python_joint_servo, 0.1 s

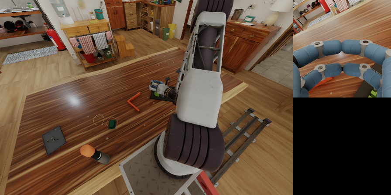R joints 50 56 142 126 89 -79, 718 -203 872, 98 9 -20, 0 -91 -42, 0, tips 18 -7 130, 18 7 130, -18 9 130, -18 -9 130. Torso joints 407. Base. Head -34 50. Camera 277 147 1373, 53 -36 -77, -56 -83 0
arm.servo_j([0.874, 0.974, 2.478, 2.206, 1.555, -1.384])
arm.gripper.move(0.000)
arm.move_thumb(0.018, -0.007, 0.130)
arm.move_index(0.018, 0.007, 0.130)
arm.move_middle(-0.018, 0.009, 0.130)
arm.move_ring(-0.018, -0.009, 0.130)
torso.move(0.407)
base.move(0.000, 0.000, 0.000)
head.move(-0.595, 0.873)

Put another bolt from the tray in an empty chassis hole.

arm.servo_j([0.788, 0.977, 2.532, 2.551, 1.671, -1.571])
arm.move_thumb(0.019, -0.005, 0.129)
arm.move_index(0.018, 0.004, 0.129)
arm.move_middle(-0.018, 0.006, 0.129)
arm.move_ring(-0.018, -0.006, 0.129)
head.move(-0.594, 0.873)
